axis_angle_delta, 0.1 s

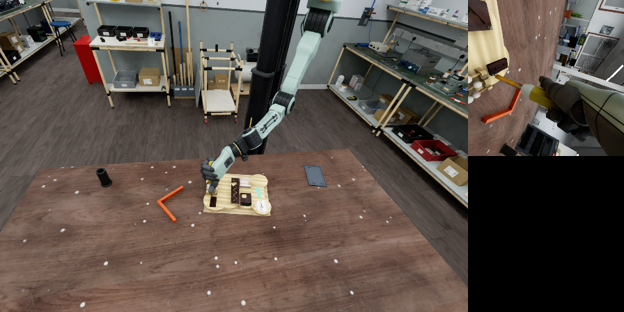R -6 -779 938, -82 -41 -39, 47 -88 -8, 0, tips 80 114 95, 28 41 84, 7 38 70, -16 37 60. Base. Camera 407 -1215 1592, -37 64 -68, 82 57 9

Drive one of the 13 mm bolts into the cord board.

position: -0.1 -0.1 0.0; rotation: -0.49 0.81 -0.31 0.1; thumb: -0.2 0.0 0.1; index: 0.0 0.0 -0.3; middle: 0.0 0.4 -0.1; ring: 0.0 0.5 -0.1
base: 0.0 0.0 0.0
